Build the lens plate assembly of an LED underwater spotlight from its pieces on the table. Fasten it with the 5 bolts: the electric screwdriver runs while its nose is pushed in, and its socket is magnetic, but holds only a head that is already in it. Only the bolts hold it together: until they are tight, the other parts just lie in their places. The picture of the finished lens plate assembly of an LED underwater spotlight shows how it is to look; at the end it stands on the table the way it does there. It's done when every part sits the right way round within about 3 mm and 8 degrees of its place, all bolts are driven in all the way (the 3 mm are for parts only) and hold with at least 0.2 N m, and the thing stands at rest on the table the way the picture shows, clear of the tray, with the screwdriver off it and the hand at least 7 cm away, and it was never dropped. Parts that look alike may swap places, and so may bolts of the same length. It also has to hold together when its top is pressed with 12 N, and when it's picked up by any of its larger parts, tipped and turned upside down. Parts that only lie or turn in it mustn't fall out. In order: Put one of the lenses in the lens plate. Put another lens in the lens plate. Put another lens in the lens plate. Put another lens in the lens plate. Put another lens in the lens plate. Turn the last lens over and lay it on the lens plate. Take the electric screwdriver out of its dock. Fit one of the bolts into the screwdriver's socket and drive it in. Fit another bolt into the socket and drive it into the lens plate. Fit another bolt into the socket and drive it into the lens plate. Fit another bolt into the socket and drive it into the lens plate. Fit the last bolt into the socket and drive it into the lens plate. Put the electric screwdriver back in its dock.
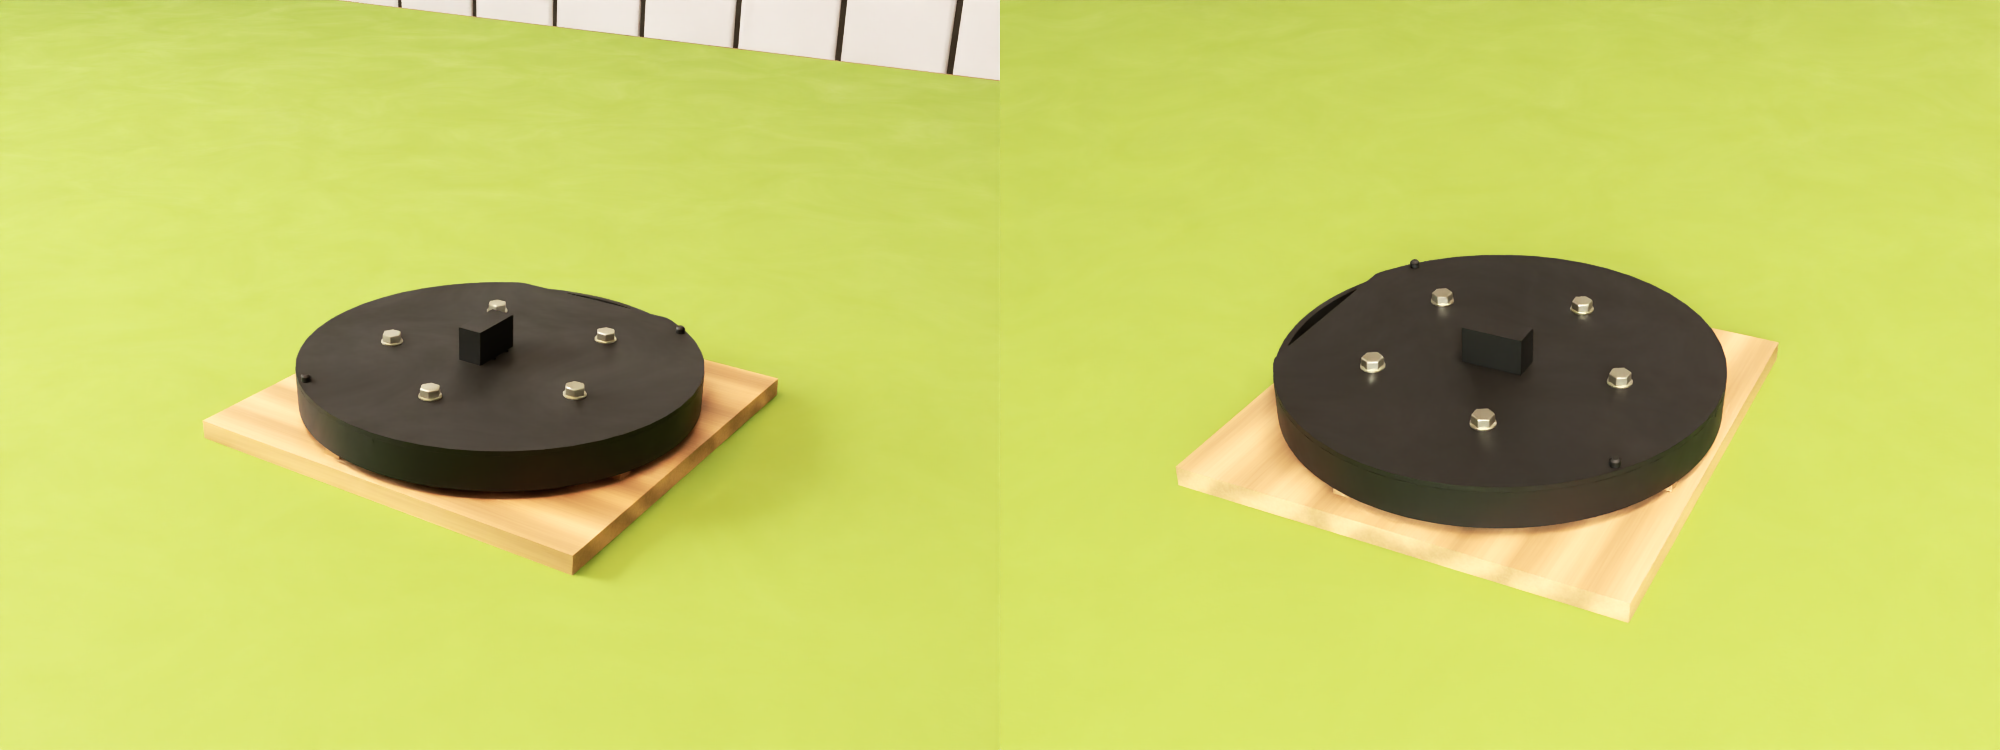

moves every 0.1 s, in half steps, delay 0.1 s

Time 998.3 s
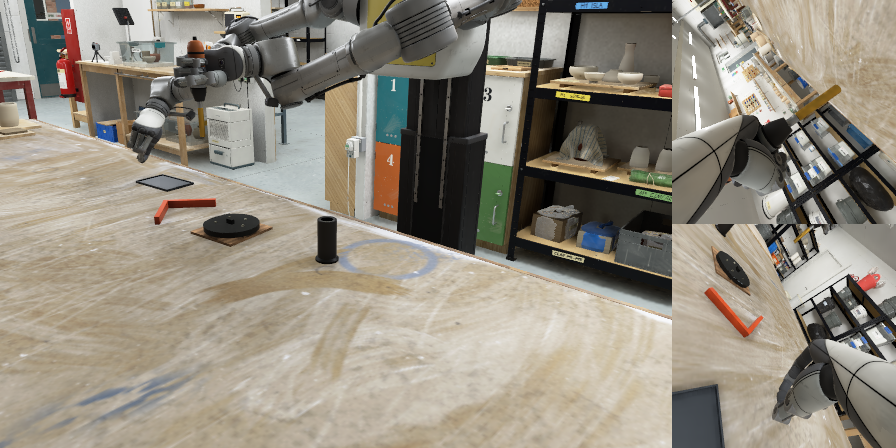C521 R362591609460589478509480403000t519545622i520557623m507548568r489547560e425516710 L426529508467506406594496466000t523436615i522459573m506460572r490463566e537504498

R468446437478494532500t500506497
R478444439478492532500t500506497
R484438439476492531500t500506497 L504496502500500500500m499490492
R495442439477490529500t500506497
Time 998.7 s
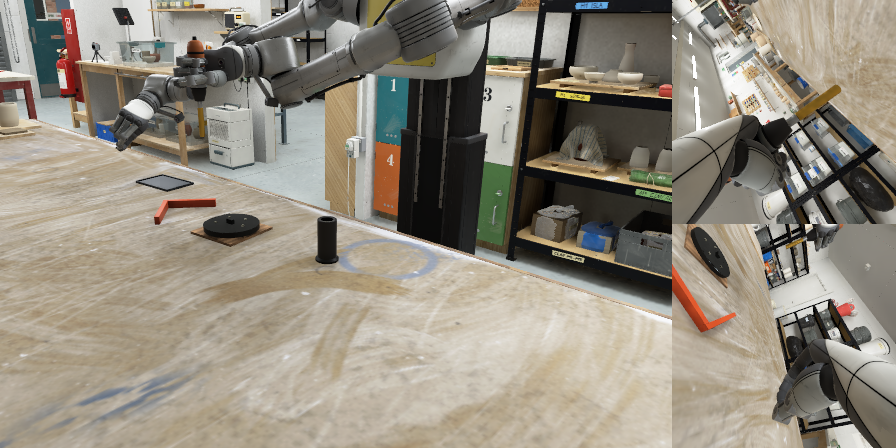C521 R356580596444574462520468407000t519545622i520557623m507548568r489547560e426523706 L426529508466506406594496466000t523436615i522459573m506460572r490463566e537504498

R500444437477488529500t500506497
R507448436477484529500t500506498
R514450436479482528500t500506498
R524450438480482526500t500506498
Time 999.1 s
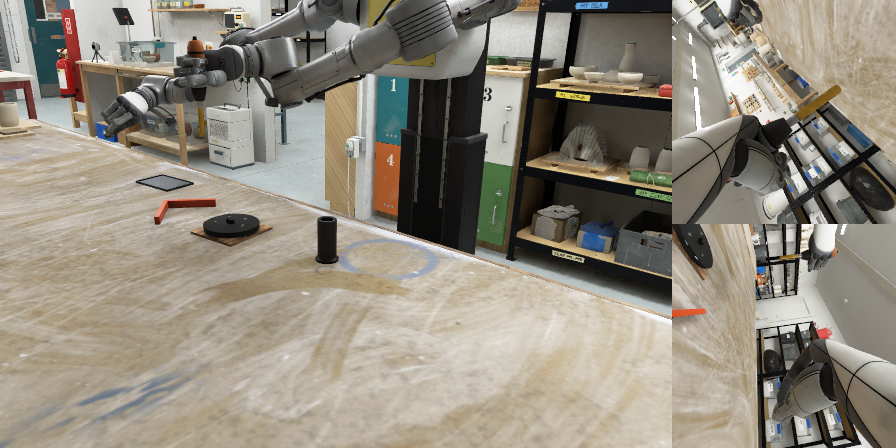C521 R355568582435554446537460416000t519545622i520557623m507548568r489547560e422521700 L426529508467506406594496466000t523436615i522459573m506460572r490463566e537504498

R534454439481480525500t500506497
R543458440482478523500t500506497
R550462438482474523500t500506497 Lm500490492
R555468441484472522500t500506497
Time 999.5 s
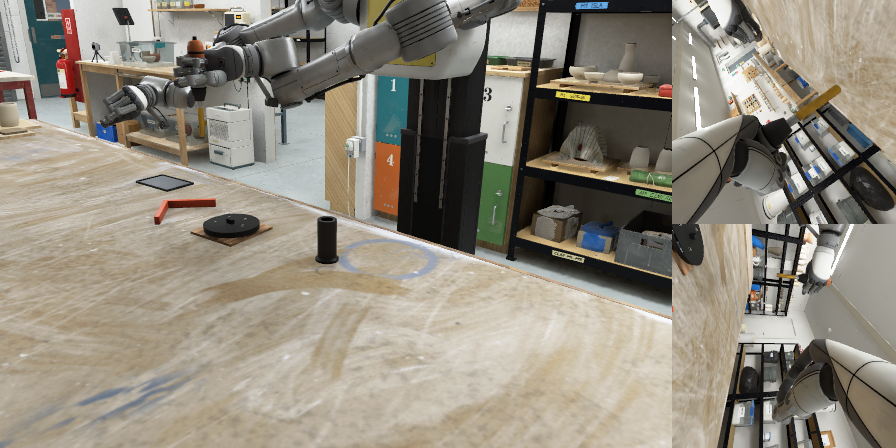C521 R363559568437535430556458429000t519546622i520557623m507548568r489547560e418520693 L426529508467506406594496466000t523436615i522459573m506460572r490463566e537504498

R558474444486472522500t500506497
R565484449489472521500t500506497e483494454
R572494452490470520500t500506497
R578498454492468518500t500506497
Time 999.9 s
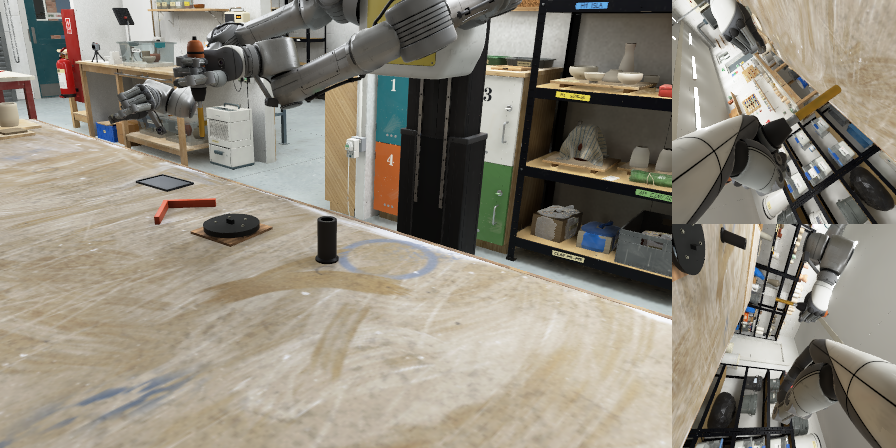C521 R376555556449519416575463445000t519545622i520557623m507548568r489547560e415519686 L426529508467506406594496466000t523436615i522459573m506460572r490463566e537503499

R579504455494466519500t500506497 Lr499492492
R581510458497466518500t500506497
R584518459498466516500t500506497
R586524465500466515500t500506497 Lm501490492
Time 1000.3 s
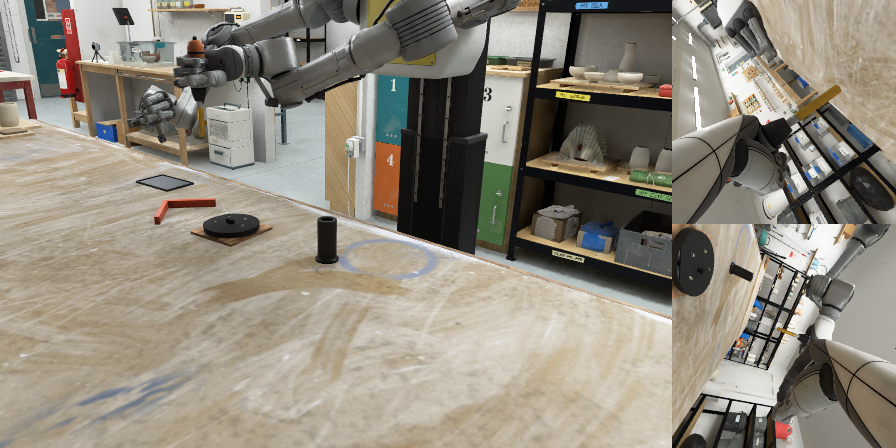C521 R393558547468511406590472466000t519545622i520557623m507548568r489547560e413520677 L426529508467506406594496466000t523436615i522459573m506460572r490463565e537503499

R589528468503464514500t500506498e488498441 Lr499492493
R585530473505466515500t500506498
R582530476505466513500t500506497
R574532483506470511500t500505497i501494497
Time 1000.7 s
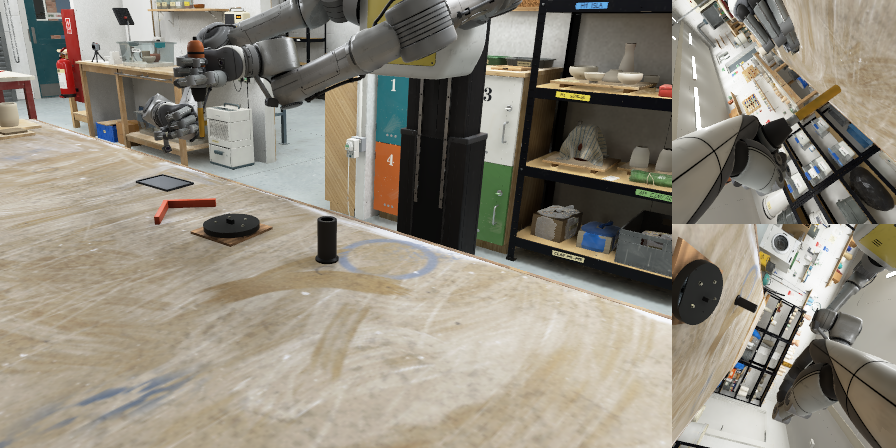C521 R411564541490510401598482489000t519546622i520557623m507548568r489547560e411520667 L426529508467506406594496466000t523436615i522459573m506460572r490463566e537503499

R568534487509472510500t500505497
R560534492509474510500t500506497 Lm500490492
R554532495508476508500t500506498
R547526496506480507500t500506498
